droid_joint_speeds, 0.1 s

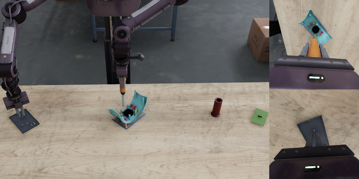R joints 55 56 -92 57 -53 0 63, 456 -483 37, 0 0 -100, -46 89 0, 9. L joints 103 15 -122 100 -59 7 83, 440 44 227, 0 -1 -100, 100 0 0, 35. Torso joints 856. Base. Camera 1567 87 1176, -75 1 -66, 1 100 0

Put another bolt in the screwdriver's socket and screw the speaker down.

[0.00, 0.00, 0.00, 0.00, 0.00, 0.00, 0.00, 0.91, 0.00, 0.00, 0.00, 0.00, 0.00, 0.00, 0.00, 1.00, 0.000, 0.000, 0.000, 0.00]
